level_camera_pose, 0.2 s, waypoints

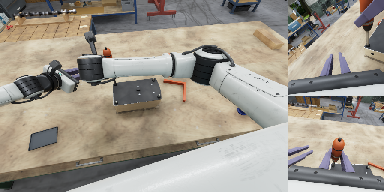R -148 387 449, -6 62 78, 100 0 8, 32. L -288 451 469, 29 51 81, 81 32 -49, 22. Base. Head -16 55. Camera 1357, 0 81 58, 100 0 0
R463597362494562578600500508032 L428613367529551581581532451022 B500500500 E500500

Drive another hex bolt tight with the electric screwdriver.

R463598362494563578600500507000 L428613368529551581581532451022
